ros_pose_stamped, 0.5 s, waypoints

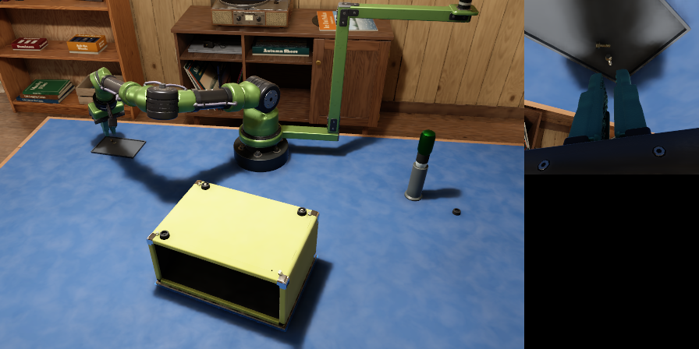R -25 -501 48, -25 -24 -94, 69 -72 0, 12. Camera 1140 166 814, -78 -11 -61, -13 99 -1
pose: {position: {x: -0.0248, y: -0.5012, z: 0.0480}, orientation: {x: 0.913, y: 0.369, z: -0.163, w: 0.065}}
gripper: {position: 0.0116}

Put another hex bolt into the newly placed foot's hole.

pose: {position: {x: -0.0282, y: -0.5038, z: 0.0208}, orientation: {x: 0.913, y: 0.369, z: -0.163, w: 0.065}}
